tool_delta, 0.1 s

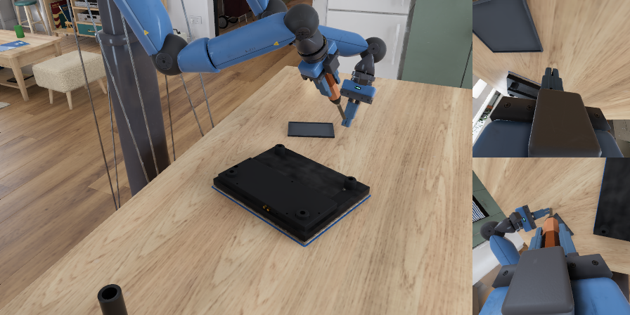R 226 401 993, 42 82 39, -59 58 -56, 31. L 316 575 1121, -32 89 -31, 86 14 -49, 2. Base. Camera 638, -2 52 85, 100 4 0

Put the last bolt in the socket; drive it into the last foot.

R486496505505499498469 L483500492504481522499 B500500500
